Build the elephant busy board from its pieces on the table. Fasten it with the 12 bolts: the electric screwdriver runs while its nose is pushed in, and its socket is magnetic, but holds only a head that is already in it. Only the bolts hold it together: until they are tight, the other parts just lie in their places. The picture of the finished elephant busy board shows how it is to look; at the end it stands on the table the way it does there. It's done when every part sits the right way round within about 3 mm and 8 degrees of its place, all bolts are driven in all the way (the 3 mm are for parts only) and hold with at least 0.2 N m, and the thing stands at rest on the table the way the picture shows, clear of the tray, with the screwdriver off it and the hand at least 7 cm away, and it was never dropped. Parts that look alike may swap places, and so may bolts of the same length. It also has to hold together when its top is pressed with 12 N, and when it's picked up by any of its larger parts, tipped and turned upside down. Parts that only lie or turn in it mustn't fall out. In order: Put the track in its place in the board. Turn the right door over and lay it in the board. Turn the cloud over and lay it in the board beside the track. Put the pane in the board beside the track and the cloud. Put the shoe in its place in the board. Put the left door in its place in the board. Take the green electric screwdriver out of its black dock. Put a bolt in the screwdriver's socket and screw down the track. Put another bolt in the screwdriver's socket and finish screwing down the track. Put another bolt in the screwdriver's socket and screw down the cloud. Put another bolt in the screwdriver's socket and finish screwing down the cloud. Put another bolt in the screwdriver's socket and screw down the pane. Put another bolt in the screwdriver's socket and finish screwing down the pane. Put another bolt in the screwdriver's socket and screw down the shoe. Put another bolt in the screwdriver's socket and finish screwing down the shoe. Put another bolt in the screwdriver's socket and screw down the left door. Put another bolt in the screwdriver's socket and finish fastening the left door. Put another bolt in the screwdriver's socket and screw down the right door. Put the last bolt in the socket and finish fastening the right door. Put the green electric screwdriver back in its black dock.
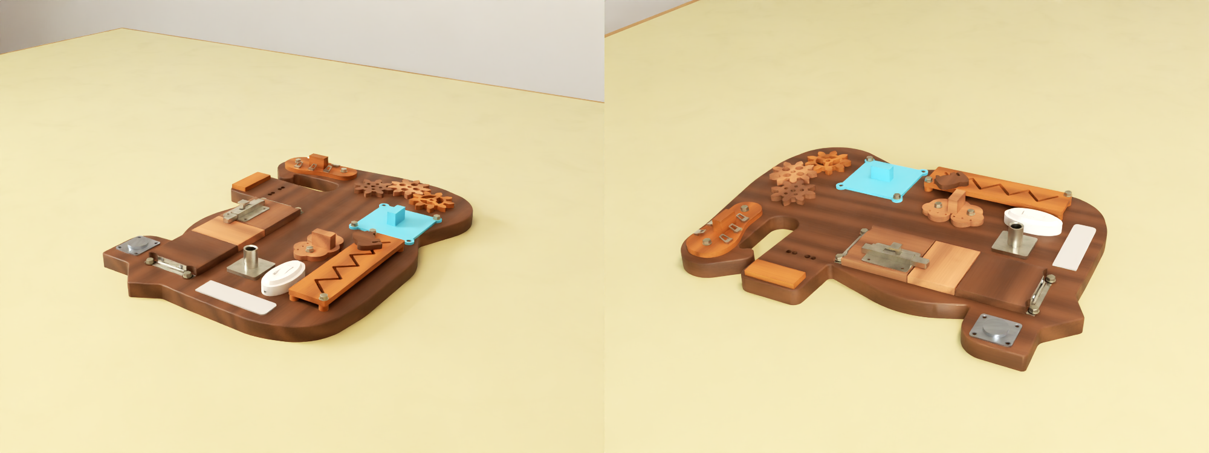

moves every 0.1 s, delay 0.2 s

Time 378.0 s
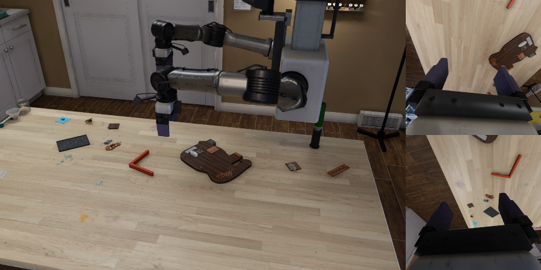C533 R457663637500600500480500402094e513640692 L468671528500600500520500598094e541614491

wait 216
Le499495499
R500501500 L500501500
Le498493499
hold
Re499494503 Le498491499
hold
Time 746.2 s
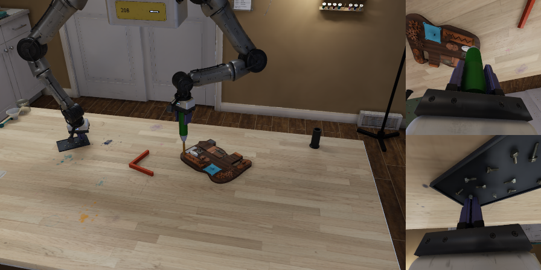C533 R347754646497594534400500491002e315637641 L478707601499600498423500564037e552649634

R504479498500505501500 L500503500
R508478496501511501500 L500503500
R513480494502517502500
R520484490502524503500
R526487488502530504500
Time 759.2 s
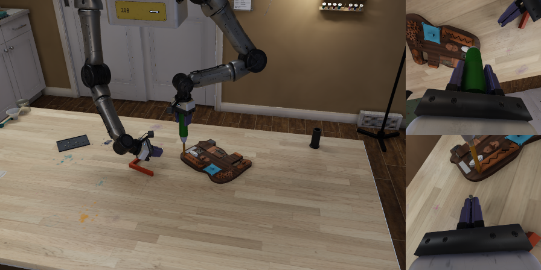C533 R451746598580549535532514406002e383664628 L478709601499600499423500564037e552649635

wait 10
L500501500
L500499500
L497498500500500497500
L488500499501500492500
L480501498501500487500
L476502498501500485500
R500500500 L477504499500500485500
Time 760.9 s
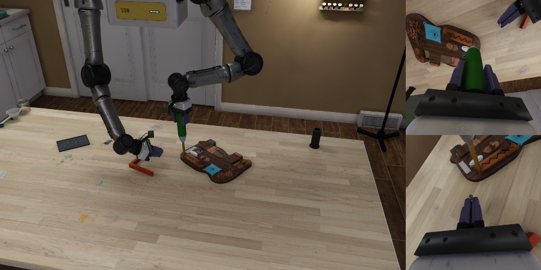C533 R451746598580549535532514406002e383664628 L473708601510599500423508564037e543655633

L478505498500500486500
L478505498500500486500
L477506497499500487500e455514503
L481505498499500489500e447512537
L489500501500501494500e459505548
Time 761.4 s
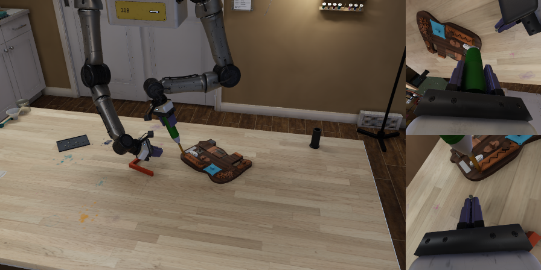C533 R451746598580549535532514406002e382664628 L461711600538593501429529564037e520665629

L498494503e477499537
L502491500e487498523
L500489499e489498519
L498484500500500503500e491498518
L499477499500500507500e494496522
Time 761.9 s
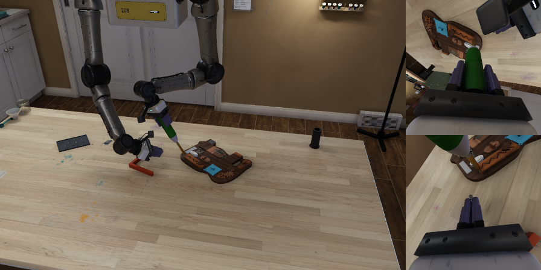C533 R451746598580549535532514406002e382664628 L458709600543590500431532564037e506666647

L500471497499499513500e495494527
L499469496499499518500
L497471495499500521500e505495517
L494474494499500521500
L492481494499500517500
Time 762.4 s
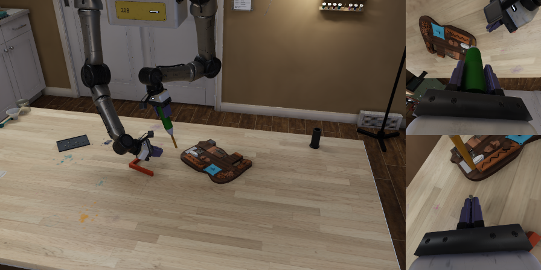C533 R451746598580549535532514406002e382664628 L458695599517598500424514564037e505663658

L491488495499500511500
L493495496
L494499498500500501500
hold
hold
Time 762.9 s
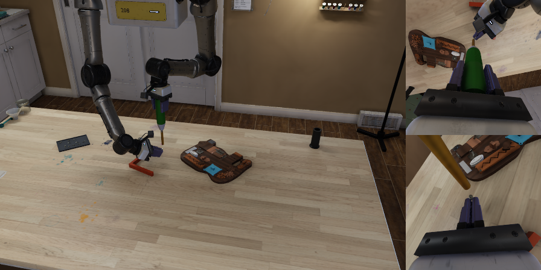C533 R451746598580549535532514406002e382664628 L454690597500600499423501564037e504663659

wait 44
L500499500
L499502503
L499505505
L500507504
L500508502
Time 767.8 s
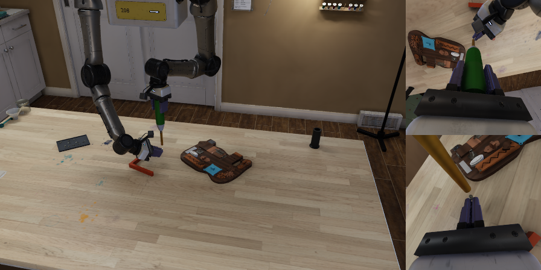C533 R451746598580549535532514406002e382664628 L453691597500600499423501564037e504662660

L500507500
R500499500 L499505500
L500503499
L500502499
L500501499
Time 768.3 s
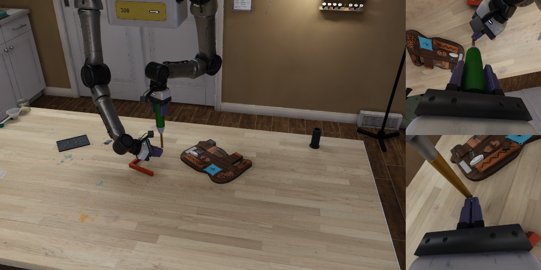C533 R451746598580549535532514406002e382664628 L453695598500600499423501564037e505662661

L499501499
L499501498
L500500497500500501500
L501500497
L501500497499504501500
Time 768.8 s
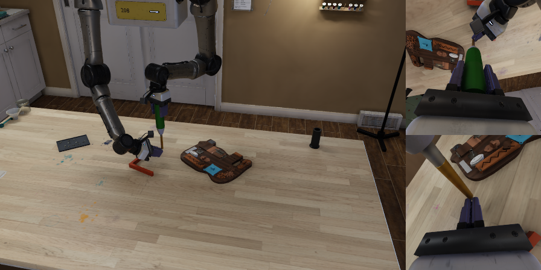C533 R451746598580549534531515406002e382664628 L453696597500600499423501564037e505662660

L500500498499519501500
L499500498498535501500
L500501499499542500500
L500500499499543500500
L500500499499543500500
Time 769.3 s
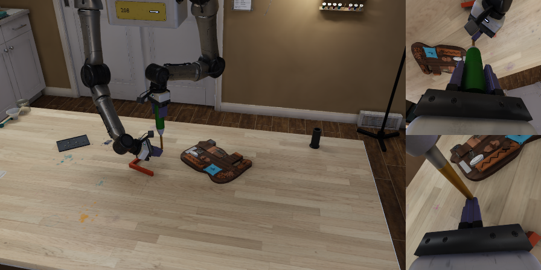C533 R451746598580549534531514406000e382664628 L453696597499600500449500586036e514664651

L501499499499543500500
L501500500499543500500
L500500500499543500500e519496467
L500501499499543500500
L500501499500539500500
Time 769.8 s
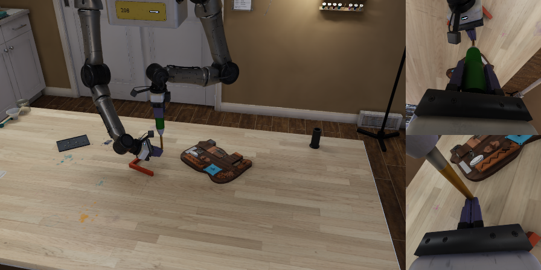C533 R451746598580549534531514406001e382664628 L453696597499600500524500597037e526663632

L500500499500524500500
hold
hold
hold
hold
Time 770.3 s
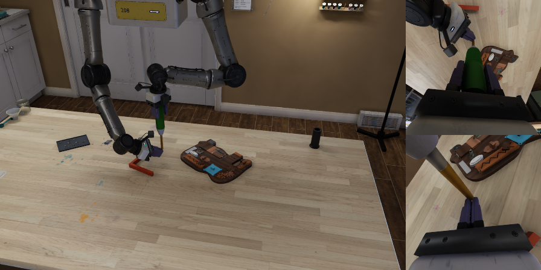C533 R451746598580549534532514406000e382664628 L453696597499600500564500577037e530661623

hold
hold
L500500500
hold
hold
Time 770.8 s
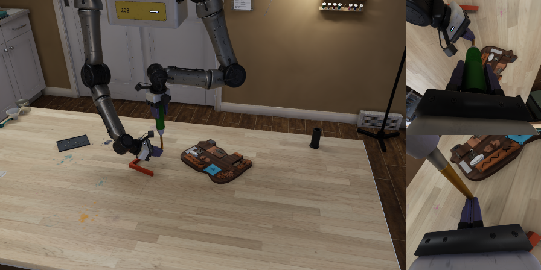C533 R451746598580549534532514406000e382664628 L453696597499600501564500577037e530661623

hold
hold
hold
hold
R500499500
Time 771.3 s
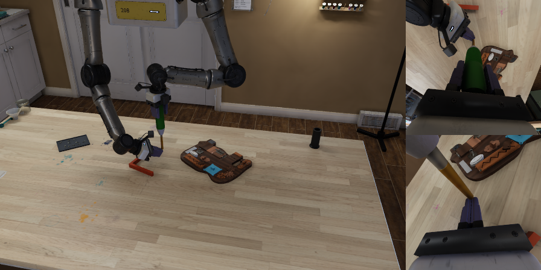C533 R451746598580549535532514406000e382664628 L453696597500600501564499577037e530661623

hold
hold
hold
hold
hold
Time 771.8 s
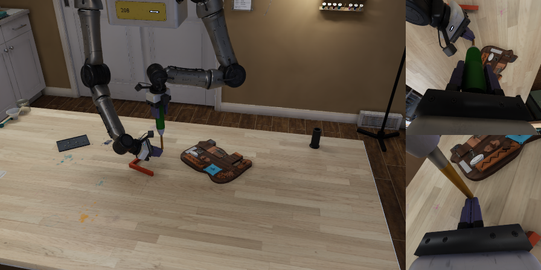C533 R451746598580549534532514406000e382664628 L453696597500600501564499577037e529661623

hold
hold
hold
hold
hold
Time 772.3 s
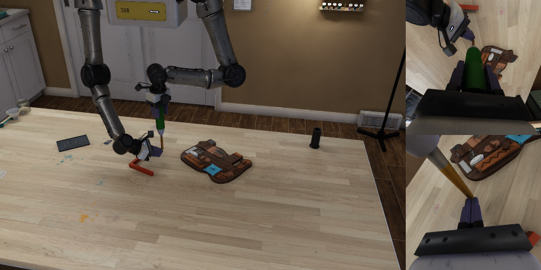C533 R451746598580549534532514406000e382664628 L453696597500600501564499577037e529661623

hold
hold
hold
R500500500500500500514
R500500499500500500510 L500501499
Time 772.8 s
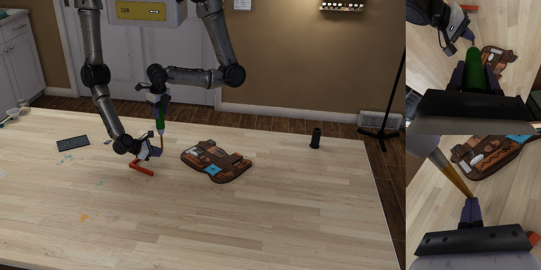C533 R451746598580549534532514406000e382664628 L453696597500600501564499577037e529661623

L500500500
hold
L500498500
L500496500
R500500500 L500494500
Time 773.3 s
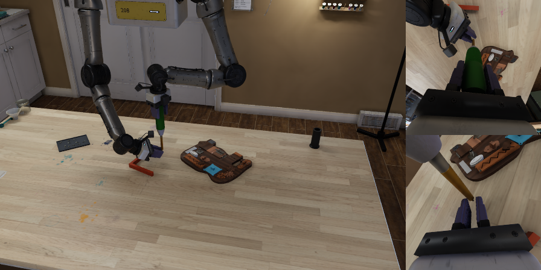C533 R451746598580549535532514406010e382664628 L453696597499600501564500577037e530661623

L499491500
L499488500
L500488500
L501490499
L501493499
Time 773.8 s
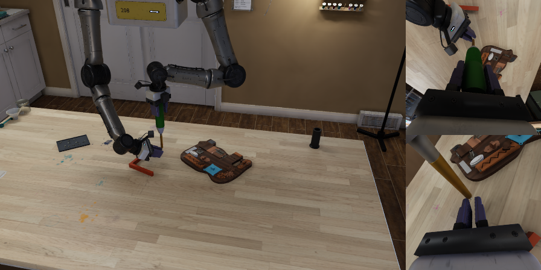C533 R451746598580549535532514406010e382664628 L453692597499600501564500577037e529661623

hold
hold
L500499500
hold
hold
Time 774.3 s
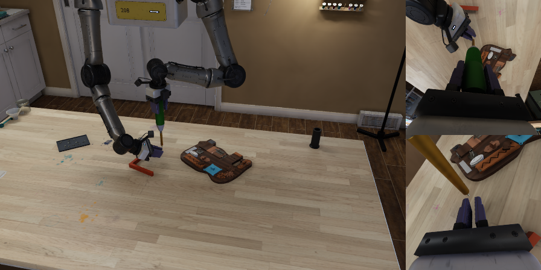C533 R451746598580549535532514406010e382664628 L453691597499600501564500577037e529661622

hold
hold
hold
hold
hold
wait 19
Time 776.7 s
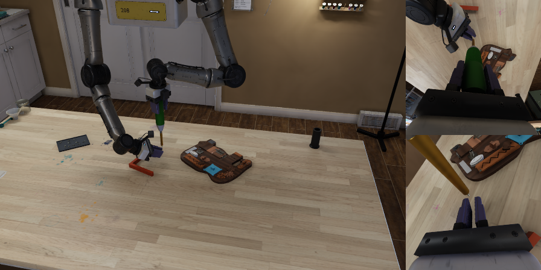C533 R451746598580549535532514406010e382664628 L453691597499600501564500577037e529661622

hold
hold
hold
hold
hold
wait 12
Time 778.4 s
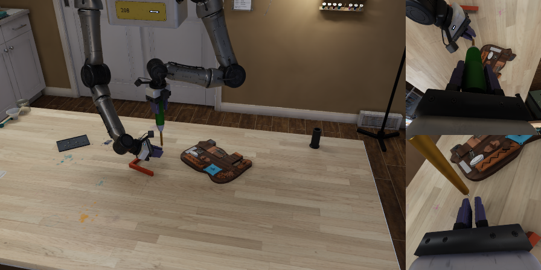C533 R451746598580549535532514406010e382664628 L453691597499600501564500577037e529661622

hold
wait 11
R499500500 L501499500
R497498499 L506499499
R495496497501501501500 L513498497
R493494496502502504500 L522498493
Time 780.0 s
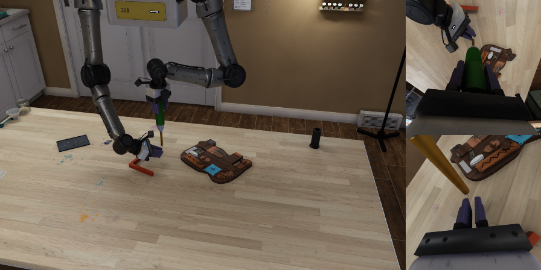C533 R450746598580549535532514406010e382664628 L454691597499600501564500577037e530661622

R492495495503504508540 L530498490
R491497496504507515540e475500504 L538499487e536483501
R493498496505510520540 L544500485499500499500
R495500497506513524540 L548499484
R498501497506516526540 L550498485
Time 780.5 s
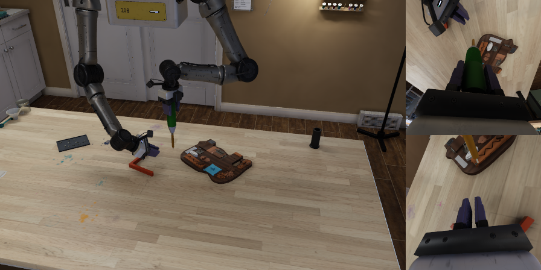C533 R446744596571563530518525405019e371664630 L471691591499600500564500577037e546653622

R499502498505518527540 L549499485
R498502498504520527500 L547501485
R498501498503521527500 L547501484499500499500e535463500
R499501498501521526500e517505512 L548499484
R499501498499522525500e528508524 L544498487
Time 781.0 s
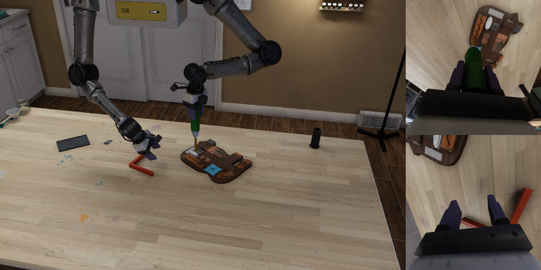C533 R445744594541589518473531409064e370664631 L496691583499600500564501577037e568635622

R499502498497522524500e538509532 L537497489
R498501498496520521500e549507539 L525498493
R498501498496518518500e554502541 L516499496
R498501501497513513500e546498531 L507499498
R498501502498508509500e532497520 L502499499
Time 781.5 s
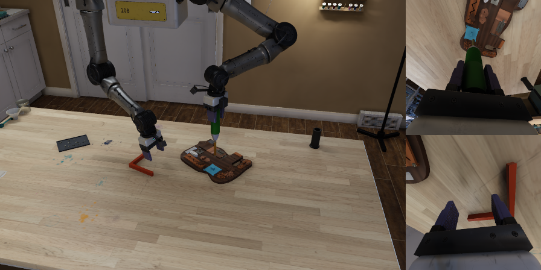C533 R444744593508600503434508426068e390667647 L513691579500600499564501577037e579619621

L499499499
hold
hold
hold
hold
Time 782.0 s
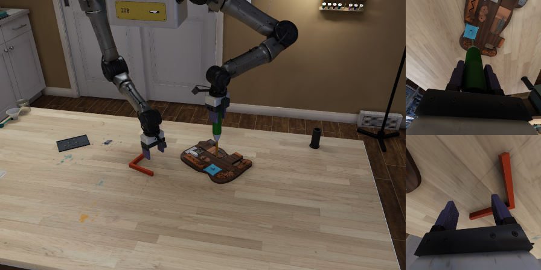C533 R444744594500600501428501430068e398666652 L513691578500600499564501577037e579619620

hold
B500506500
B500518500
B500532500
B500545499
B500554499
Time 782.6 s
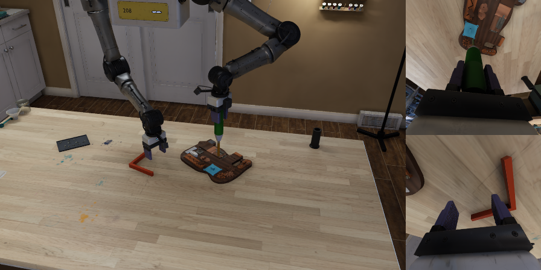C533 R450745592500600501428501430068e404666651 L519691577500600499564501577037e585619619

B500560499
B500564500
B500564500
B500560499
B500552499
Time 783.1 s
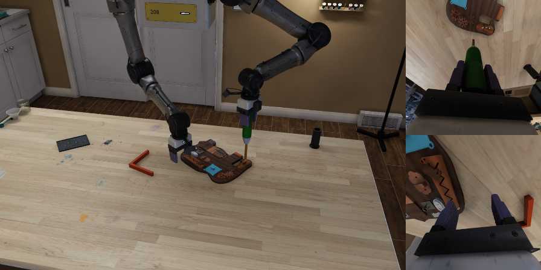C533 R481744586500600501428501430068e435666645 L551691570500600499564501577037e616619612

B499543500
B499531500
B500517500
hold
hold
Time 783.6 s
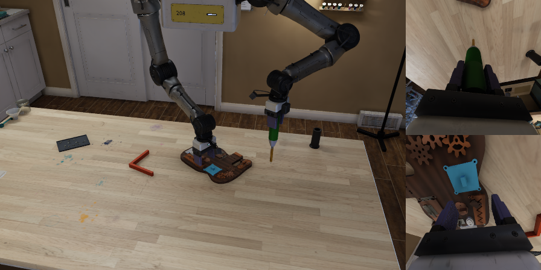C533 R502744582500600501428501431068e456666641 L571691566500600499564500577037e636619608

hold
hold
hold
hold
hold
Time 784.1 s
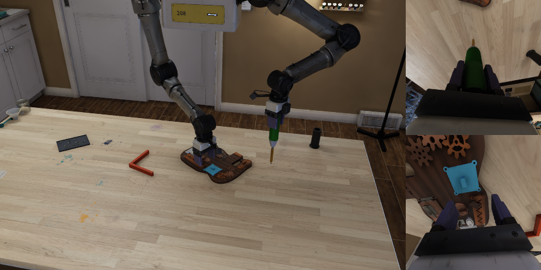C533 R501745582500600501428501431068e455666641 L570691566500600499564501577037e636619608

hold
hold
hold
hold
hold
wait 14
